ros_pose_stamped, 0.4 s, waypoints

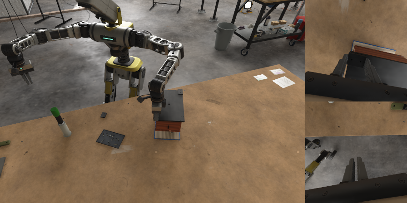R 548 -304 272, 0 -1 -100, 77 -64 1, 7. L 483 469 200, 1 0 -100, -96 -28 -1, 42. Base. Camera 1110 668 960, -67 -24 -71, -34 94 0
right_pose: {position: {x: 0.5483, y: -0.3037, z: 0.2721}, orientation: {x: 0.905, y: 0.425, z: 0.000, w: 0.003}}
right_gripper: {position: 0.0075}
left_pose: {position: {x: 0.4830, y: 0.4688, z: 0.1998}, orientation: {x: -0.800, y: 0.600, z: -0.003, w: 0.004}}
left_gripper: {position: 0.0417}
base: {forward: 0.0000, left: 0.0000, turn_left: 0.000}

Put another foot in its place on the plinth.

right_gripper: {position: 0.0087}
left_pose: {position: {x: 0.4828, y: 0.4692, z: 0.1936}, orientation: {x: -0.800, y: 0.600, z: -0.003, w: 0.004}}
left_gripper: {position: 0.0317}
